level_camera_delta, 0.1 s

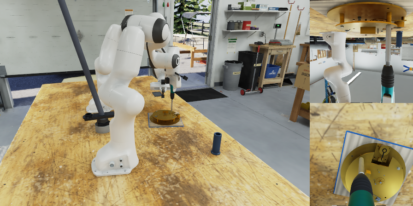R 124 449 1406, 3 100 1, 31 0 -95, 29. L 64 509 1538, -3 23 -97, 100 0 -3, 3. Camera 654, 0 37 93, 100 0 0

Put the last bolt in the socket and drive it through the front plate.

R500496500501500500472 L500500500500500500497
